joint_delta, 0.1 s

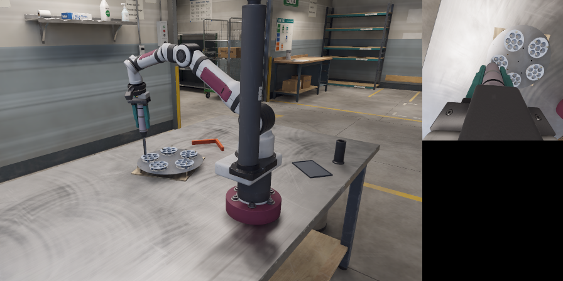R joints -2 51 54 -32 85 44, 544 -14 173, 6 -13 -99, -91 -42 0, 33. Camera -425 704 510, 61 -72 -33, -77 -64 -1

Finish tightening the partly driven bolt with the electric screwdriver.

R500501505503492504468
